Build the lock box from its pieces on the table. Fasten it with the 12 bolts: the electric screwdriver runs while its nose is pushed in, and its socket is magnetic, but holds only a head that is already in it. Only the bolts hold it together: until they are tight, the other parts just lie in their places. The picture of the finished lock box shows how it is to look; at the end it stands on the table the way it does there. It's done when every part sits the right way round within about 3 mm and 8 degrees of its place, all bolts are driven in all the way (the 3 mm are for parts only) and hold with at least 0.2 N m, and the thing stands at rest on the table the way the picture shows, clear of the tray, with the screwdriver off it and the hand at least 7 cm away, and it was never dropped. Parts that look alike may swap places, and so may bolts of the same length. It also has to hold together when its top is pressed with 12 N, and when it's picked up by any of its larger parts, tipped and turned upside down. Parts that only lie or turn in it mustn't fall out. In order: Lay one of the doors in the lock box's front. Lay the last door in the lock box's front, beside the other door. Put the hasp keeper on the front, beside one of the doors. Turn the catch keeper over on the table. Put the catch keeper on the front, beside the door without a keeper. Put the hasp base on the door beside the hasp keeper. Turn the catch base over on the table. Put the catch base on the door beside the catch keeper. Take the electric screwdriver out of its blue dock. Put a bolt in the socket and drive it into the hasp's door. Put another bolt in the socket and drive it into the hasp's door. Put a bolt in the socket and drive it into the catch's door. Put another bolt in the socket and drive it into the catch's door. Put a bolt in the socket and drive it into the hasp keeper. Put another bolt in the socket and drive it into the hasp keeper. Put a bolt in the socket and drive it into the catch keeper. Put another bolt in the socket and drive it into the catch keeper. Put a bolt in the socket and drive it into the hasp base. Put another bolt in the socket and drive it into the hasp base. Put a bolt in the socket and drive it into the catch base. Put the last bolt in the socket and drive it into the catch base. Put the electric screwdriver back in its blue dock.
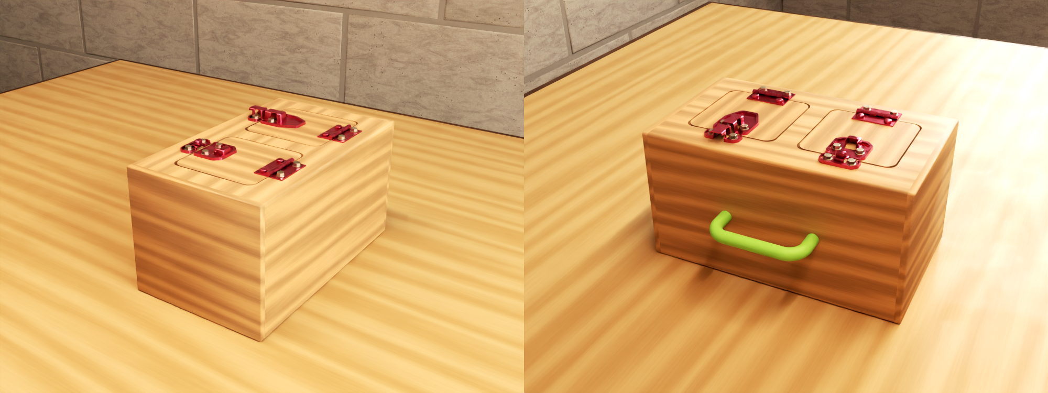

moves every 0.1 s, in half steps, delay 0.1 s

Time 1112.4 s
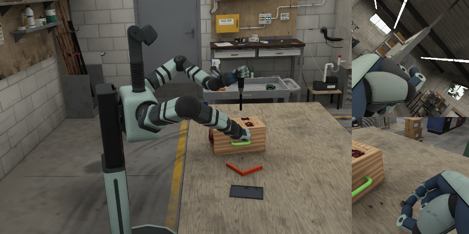C520 R565668634482569570597500524000t515534589i516546591m506537553r492536547e504598551 L578594660536469412413523457000t533446586i516470564m505472561r492474555e498597742

R506500542532500506500
R506500542532502508500
R504500543530502509500
R504500543530500507500
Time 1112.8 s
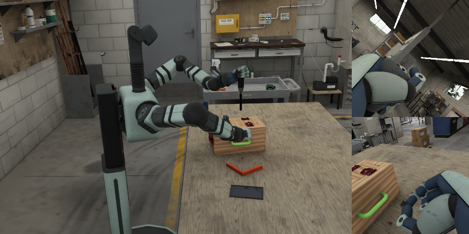C520 R567668644479548585597501524000t515534589i516546591m506537553r492536547e512608553 L578594660536469412413523457000t533446586i517470564m505472561r492474555e498597742

R506500544532500506500 Lt495490494
R506502544532500508500
R506502544530500509500
R505502545530500507500
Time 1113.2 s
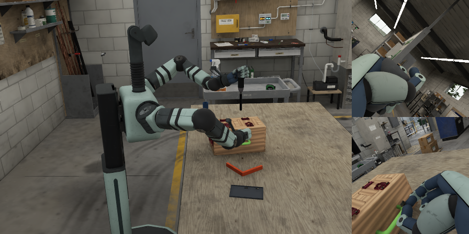C520 R569668653476526593597501525000t515534589i516546591m506537553r492536547e520616559 L578594660536469412413523457000t532446586i517470564m505472561r492474555e498597742

R507502546532502506500
R509502546532502506500
R507504546530500509500
R505502545530500509500
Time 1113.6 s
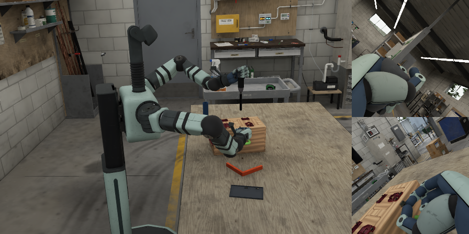C520 R571668662476506597597500524000t515534589i516546591m506537553r492536547e526624565 L578594660536469412413523457000t532446586i517470564m505472561r492474555e498597742

R501502542530500507500
R501504535525500506500
R501504527518502504500
R500502519513502502500 Lt496490494
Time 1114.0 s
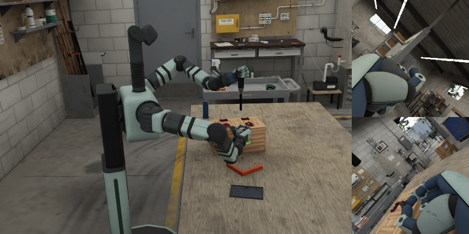C520 R572668670476486596597500525000t515534589i516546591m506537553r492536547e531636574 L578594660536469412413523457000t532446586i517470564m505472561r492474555e498597742

R499500511507500502500
R497498503503500501500
hold
hold
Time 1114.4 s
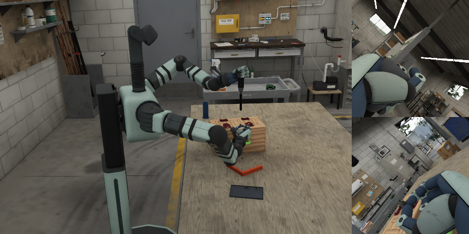C520 R573668672476481595597500524000t515534589i516546591m506537553r492536547e532640577 L578594660536469412413523457000t533446586i517470564m505472561r492474555e498597742

hold
hold
hold
Li500493478m500490484
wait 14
Li501494478
hold
hold
hold
hold
hold
Lm501489484
R498498501502502499500 L496504501
R499498503502504499500 L498512501500498500500
R497498503504508499500 L497528499500494500500
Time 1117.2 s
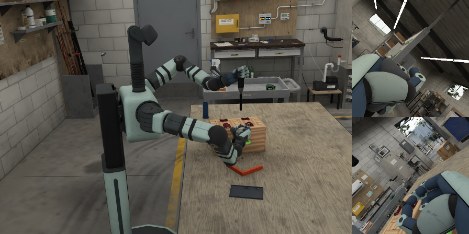C520 R573668672477481595597500524000t515534589i516546591m506537553r492536547e532640577 L578594660536469412413523457000t533446586i517470564m505472561r492474555e499597741

R496498501504510501500 L497542499502492499500
R496498499504510501500 L497552499502492499500
R496498499504508501500 L498554501500492500500
R496500501504504499500 L498546501500492500500
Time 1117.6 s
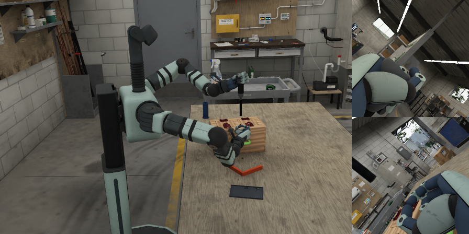C520 R573668672484478596599499517000t515534589i516545591m506537553r492536547e532642577 L578604660541469414416523452000t533446586i517470564m505472561r492474555e503603738

L498536501
L496522501500498500500
L494510502
L494502502
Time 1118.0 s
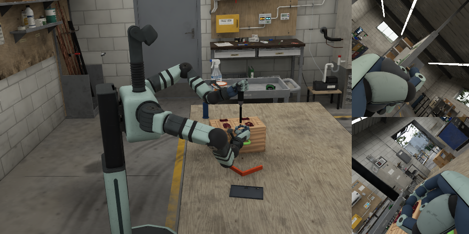C520 R573668672485476596599499516000t515534589i516545591m506537553r492536547e532643577 L578611660543469415417523449000t533446586i517470564m505472561r492474555e505607737

hold
R498496501
hold
hold
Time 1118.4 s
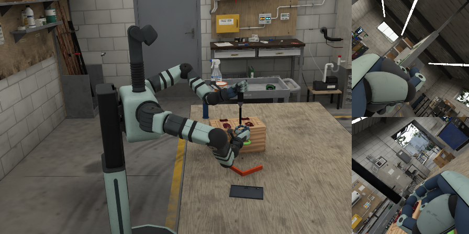C520 R573668672485476596599499516000t515534589i516545591m506537553r492536547e532643577 L578612660543469415417523449000t533446586i517470564m505472561r492474555e505607737

hold
hold
hold
Li500493478
hold
hold
hold
Lt496490494
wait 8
Lm500490484
hold
hold
Li501494478
hold
hold
hold
hold
hold
R496498501504502499500
R496498501513502494500
R496500501520502491500
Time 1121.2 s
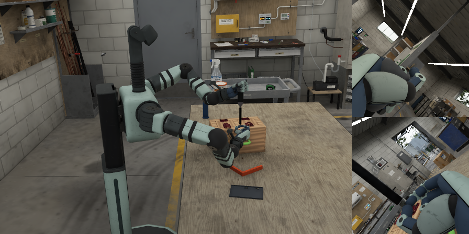C520 R573668672485473595599496515000t515534589i516545591m506537553r492536547e532645579 L578612660543469415417523449000t533446586i517470564m504472561r492474555e505607737

R497500503524504490500
R498498501520504491500e491556522
R496496501511502494500
R497494499
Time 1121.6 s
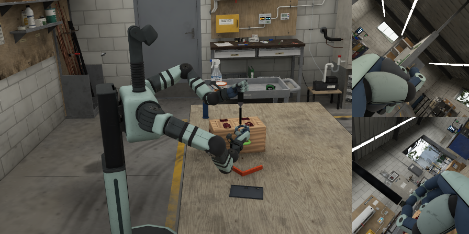C520 R573668672485462591599489512000t515534589i516545591m506537553r492536547e530654582 L578612660543469415417523449000t533446586i517470564m504472561r492474555e505607737

Re497508499
hold
R497498503
hold
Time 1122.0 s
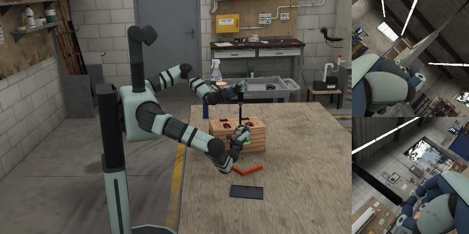C520 R573667672485461591599489512000t515534589i516545591m506537553r492536547e530655582 L578612660543469415417523449000t533446586i517470564m504472561r492474555e505607737

R497496505
hold
R499498504498500501500i501495497
R499498503496500501500
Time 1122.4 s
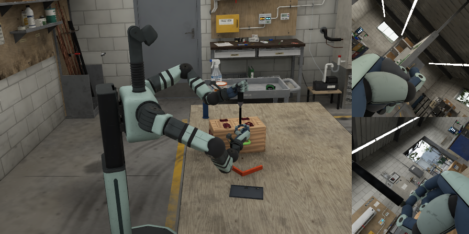C520 R573667672485462591599489512000t515534589i516545591m506537553r492536547e530654582 L578612660543469415417523449000t533446586i517470564m504472561r492474555e505607737

R499498503491500505500
R498496501487500506500 Li500493478m501489484
R497496499485500507500
R497496497484500508500e506462485
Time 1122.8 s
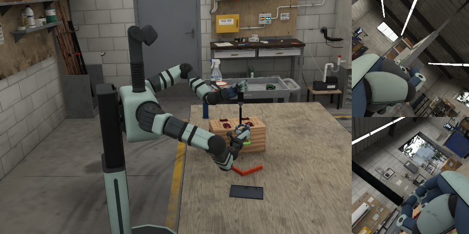C520 R573667672487468594599494512000t515534589i516545591m506537553r492536547e531650579 L578612660543469415417524449000t533446586i516470564m505472561r492474555e505607737

R495496497482500508500
R495496497485500505500
R495498497491500503500
hold
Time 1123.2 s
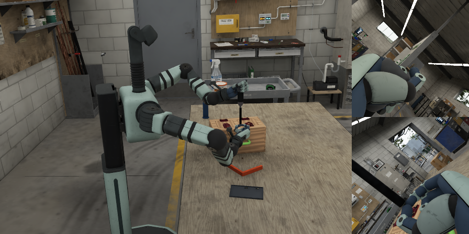C520 R573667672488477597599500513000t515534589i516545591m506537553r492536547e531643576 L578612660543469415417523449000t533446586i516470564m505472561r492474555e505607737

hold
hold
R496498501
hold
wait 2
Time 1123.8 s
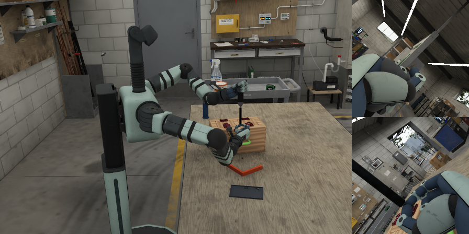C520 R573667672488478597599500513000t515534589i516545591m506537553r492536547e531642575 L578612660543469415417523449000t533446586i516470564m505472561r492474555e505607737

hold
Li501494478
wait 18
Lm500490484
hold
hold
hold
Li500493478
hold
hold
Lt495490494
hold
hold
hold
hold
hold
hold
hold
hold
hold
Lt496490494
Li501494478
hold
hold
hold
hold
hold
hold
Lm501489484
hold
hold
hold
hold
Rt500505497
hold
hold
hold
hold
hold
hold
hold
hold
hold
hold
Li500493478
hold
hold
hold
Lt496490494
hold
hold
hold
hold
hold
hold
Ri501495498
hold
hold
Rt500506496 Li501494478
hold
hold
Lm500489484
hold
Ri501495497
hold
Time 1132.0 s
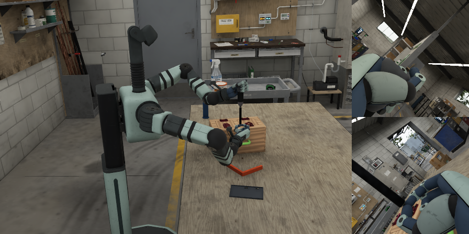C520 R573667672488478597599500513000t515534589i516545591m506537553r492536547e531642575 L578612660543469415417523449000t533446586i517470564m504472561r492474555e505607737

hold
hold
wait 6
R496500501t500504498i500497498
Rt500501500i500499500
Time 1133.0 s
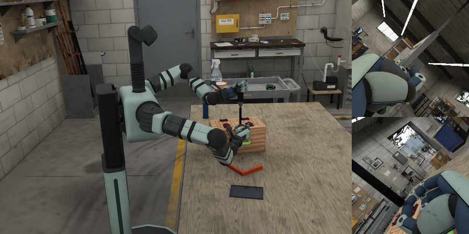C520 R573667672488478597599500513000t515534589i516545591m506537553r492536547e531642575 L578612660543469415417523449000t533446586i517470564m504472561r492474555e505607737

Rt500499500i500501500
hold
Rt500498500i500501500
Ri500502500
Rt500496500i500504500 Li500493478
Rt500495500i499505500m500499504r500499503
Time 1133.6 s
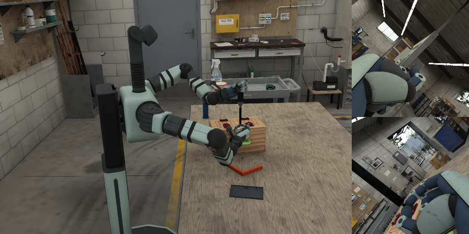C520 R573667672488478597599500513000t515532590i516547591m506537553r492536547e531643575 L578612660543469415417523449000t533446586i517470564m504472561r492474555e505607737

Rt500495500i499505500m500499506r500499504
Rt500497501i499503501m500499507r500499504
Rt500498501m500500505r500499505
Rm500500504r500499504
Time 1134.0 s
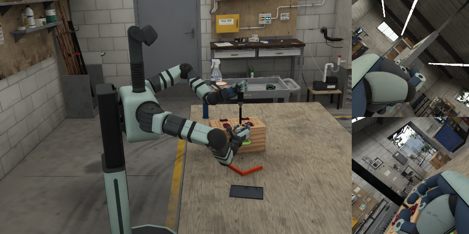C520 R573667672488478597599500513005t515527590i515553591m506536559r492534551e531643575 L578612660543469415417523449000t533446586i516470564m504472561r492474555e505607737

Rr500500504
Rr500500502
hold
R497500499 L496494501
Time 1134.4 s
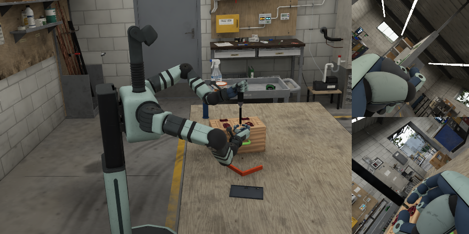C520 R573667672488478597599500513006t515526591i515553592m506536562r492534555e531643575 L578612660543469415417523449000t533446586i516470564m504472561r492474555e505607737

R499502492 L497490503m501489484
R501504483 L494486506
R500506475496502499500t500502500i500498500 L487482513502504499500
R499504465489508499500t500502499i500498499 L478482529502508499500
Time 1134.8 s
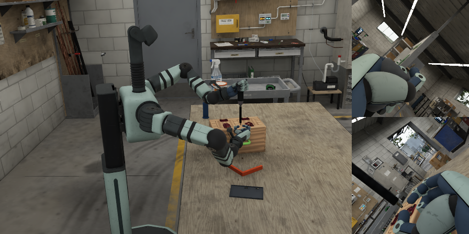C520 R573668669488478597599500512006t515526591i515553592m506536562r492534555e530642573 L578610661543469415417523449000t533446586i516470564m505472561r492474555e504606738

R499500452481516500500t500504498i501495498m500500498r500500498 L469486546501512502500i501494478
R500490443470524499500t500507497i501493497m500500497 L459494560501518502500
R500482437460528501500i501494497r500500497 L455504566500522500500
R496476432455532505500t500498502i500503502m500500499r500500499 L455518568502524499500
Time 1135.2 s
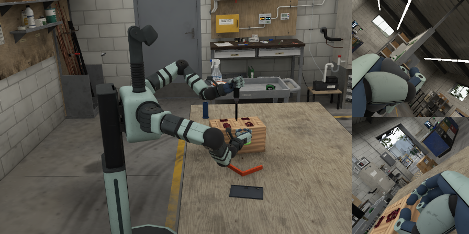C520 R574668660499491600600501501000t515530589i516548590m506536560r492534554e526636565 L573608669536469412413523456000t533446586i517470564m505472561r492474555e498603747

R494476430453536510500i499504502m500500502r500500502 L458530565502524499500
R495478434451536512500i499504502 L460540558500522500500
R496482438451536517500m500500503 L463544548500520500500
R497492440452534520500 L473542539502516499500
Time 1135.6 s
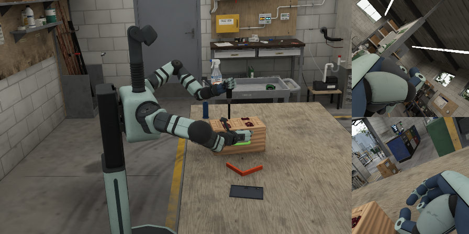C520 R574665643526530592596504472002t515529591i515550591m506536561r492534555e510620548 L563616684519469407406523473000t533446586i517470564m505472561r492474555e490608760

R500502443453534524500e504398530 L480534530502512499500
R504516448456536525500e533366580 L489524516
R507526451456538527500 L494512508500504500500
R506542454458538531500
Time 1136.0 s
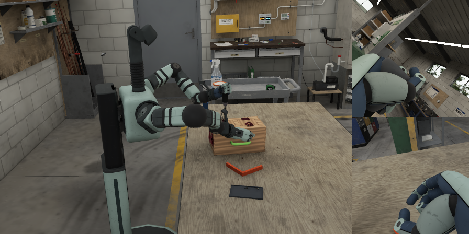C520 R575666632537558572587507450003t515528591i515550591m506536563r492534555e511604554 L559622688513470406405523480000t533446586i517470564m505472561r492474555e489611763

R507550458461538534500 L498498501
R504558461464538537500
R504560463468538538500
R502566461477540537500
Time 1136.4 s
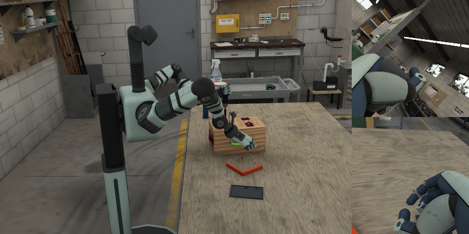C520 R576679621534586539565508425003t515528591i515550591m506536563r492534555e523589584 L559623689512469406405523481000t533446586i517470564m505472561r492474555e489612762

R501570458483542531500
R501574453491544522500
R502578451498548513500
R500580449503548508500
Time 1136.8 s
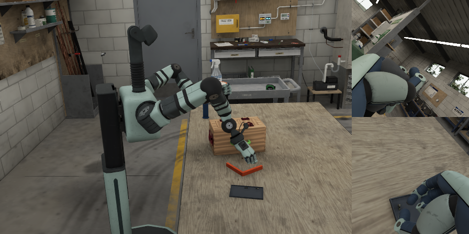C520 R577694611525595521536511408003t515528591i515550591m506536563r492534555e531598594 L559623689512469406405523481000t533446586i517470564m505472561r492474555e489612763

R499578452503544503500 Li500493478
R499566460502534499500
R497550473502524499500 Lm500490484
R497532484502512499500
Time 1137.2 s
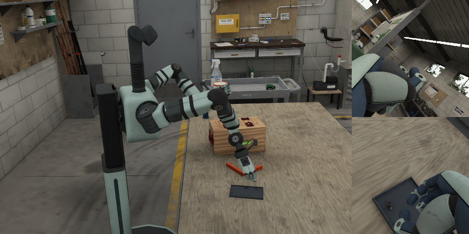C520 R577710601528595515508513401003t515528591i515550591m506536563r492534555e535610595 L559623689512470406405523481000t533446586i516470564m505472561r492474555e489612763

R497516492500504500500
hold
R498500501
hold
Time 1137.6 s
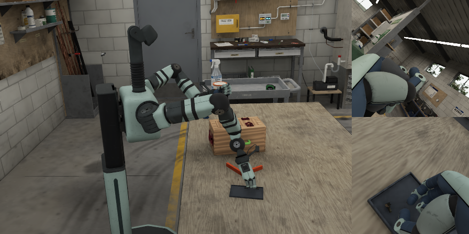C520 R577714600528595514504514401003t515528591i515550591m506536563r492534555e536611596 L559623689512470406405523481000t533446586i516470564m504472561r492474555e489612763

hold
hold
hold
hold
hold
hold
hold
hold
hold
Li501494478
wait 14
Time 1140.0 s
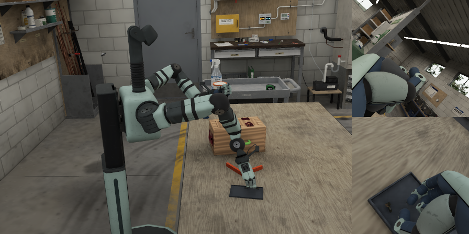C520 R577714600528595514504514401003t515528591i515550591m506536563r492534555e536611596 L559623689512469406405523481000t533446586i517470564m504472561r492474555e489612763

L498502501
L498506501r500489487
L498510501
L498508501i500493478
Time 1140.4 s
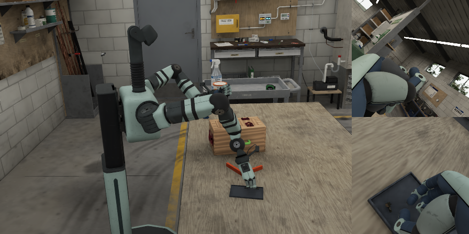C520 R577714600528595514504514401003t515528591i515550591m506536563r492534555e536611596 L559624689512469406405523481000t533446586i517470564m504472561r492474555e489613763

L498506501
L497504499
hold
L497498499r501489487
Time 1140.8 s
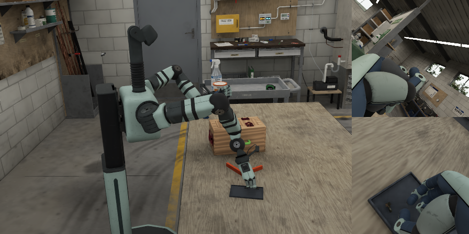C520 R577714600528595514504514401003t515528591i515550591m506536563r492534555e536611596 L560626689512469406405523481000t533446586i516470564m504472561r492474555e490614762

Lm501489484
hold
hold
hold
hold
hold
Lr501489486
hold
hold
Li501494478
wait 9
Lt495490494
hold
Lr502489486
hold
hold
hold
L495498497
L495500497
hold
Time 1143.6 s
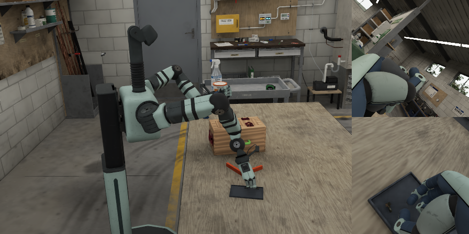C520 R577714600528595514504514401003t515528591i515550591m506536563r492534555e536611596 L559626689512469406405523481000t532446586i517470564m505472561r492474555e490614762

L497502499m500490484
L497504499t496490494
hold
Li500493478
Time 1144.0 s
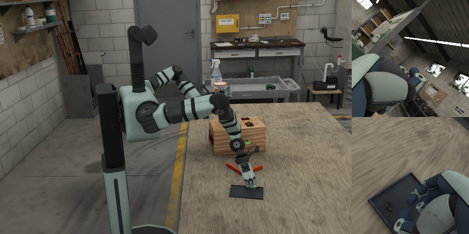C520 R577714600528595514504514401003t515528591i515550591m506536563r492534555e536611596 L559627689512470406405523481000t532446586i517470564m505472561r492474555e490615762

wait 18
Li501494478
hold
hold
hold
Lr501489485
hold
hold
Lt496490494
L497500497
hold
L497502497
L497504499
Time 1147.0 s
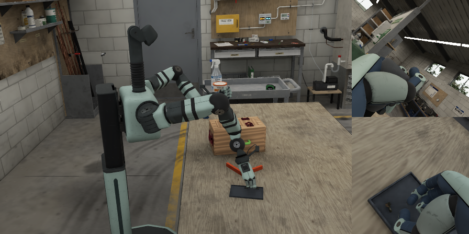C520 R577714600528595514504514401003t515528591i515550591m506536563r492534555e536611596 L559627689512470406405523481000t533446586i517470564m504472561r492474555e490615762

L497506497
L497508497
L497510499
L499510498
